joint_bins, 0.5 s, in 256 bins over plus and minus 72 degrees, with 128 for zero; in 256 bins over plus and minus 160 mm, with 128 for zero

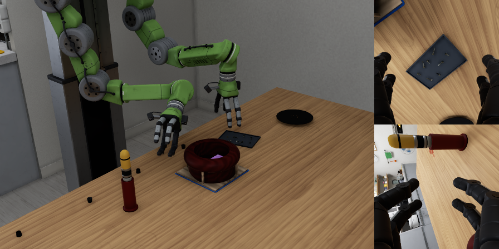R joints -41 18 -16 89 -22 -125 -45, 499 -135 149, 45 -80 -40, -22 33 -92, 48, tips 19 -32 147, 18 32 147, -18 32 147, -18 -32 147. L joints 7 -16 47 73 49 -132 12, 455 239 110, 0 -1 -100, -87 50 0, 126, tips 18 74 147, 18 -74 147, -18 -74 147, -18 74 147. Torso joints 781. Base. Camera 1526 -1045 883, -64 64 -43, 72 69 -4

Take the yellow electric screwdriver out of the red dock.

129 125 124 119 111 125 61 98 128 128 128 128 129 128 128 128 128 128 128 128 128 128 128 128 128 128 128 255 128 128 128 128 128 128 128 128 128 128 128 128 128 128 128 128
